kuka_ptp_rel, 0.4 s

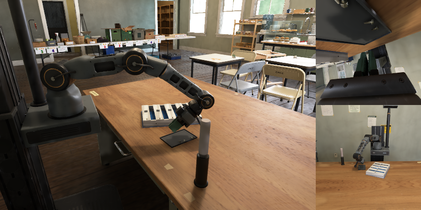R joints 22 75 52 -4 101 4, 486 -182 62, -71 21 -68, -37 -92 10, 6. Torso joints 510. Base. Camera 103 -921 514, 36 85 -38, 92 -39 -2

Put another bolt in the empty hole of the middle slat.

PTP_REL {A1 -8.76, A2 -13.37, A3 16.41, A4 6.10, A5 -17.66, A6 29.38}
GRIP(0.0)
